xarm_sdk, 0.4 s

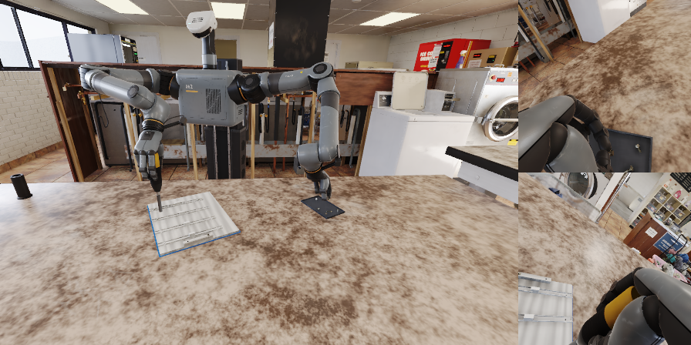R 550 30 942, 3 2 -100, 98 21 4, 27, tips 17 27 123, 26 70 124, 6 70 124, -14 42 56. L 299 580 802, 20 28 -94, 98 -12 17, 0, tips 18 -38 107, 24 -51 109, 6 -44 70, -13 -41 62. Base. Camera 1150 526 1245, -90 -23 -38, -26 97 2
right.set_servo_cartesian([549.6, 30.2, 941.6, 177.9, -1.0, 102.1])
right.set_gripper_position(237)
right.move_thumb(16.7, 26.8, 123.1)
right.move_index(25.6, 70.2, 124.5)
right.move_middle(5.6, 69.8, 124.0)
right.move_ring(-13.5, 42.4, 56.4)
left.set_servo_cartesian([298.6, 580.4, 801.5, 169.6, -17.6, 86.3])
left.set_gripper_position(0)
left.move_thumb(17.5, -38.0, 107.0)
left.move_index(24.2, -50.6, 108.7)
left.move_middle(5.6, -43.7, 70.2)
left.move_ring(-13.3, -41.1, 62.2)
base.move(0.0, 0.0, 0.0)

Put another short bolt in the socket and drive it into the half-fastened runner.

right.set_servo_cartesian([536.3, 60.1, 954.9, 177.5, -1.2, 106.2])
right.set_gripper_position(100)
right.move_thumb(21.1, 59.7, 110.1)
right.move_index(25.6, 53.0, 120.1)
right.move_middle(4.6, 52.8, 116.9)
right.move_ring(-13.4, 42.5, 56.3)
left.set_servo_cartesian([305.5, 554.1, 810.6, 147.1, -15.8, 110.5])
left.move_thumb(17.6, -38.8, 106.9)
left.move_index(24.4, -49.2, 107.8)
left.move_middle(5.6, -43.7, 70.1)
left.move_ring(-13.1, -41.1, 62.8)
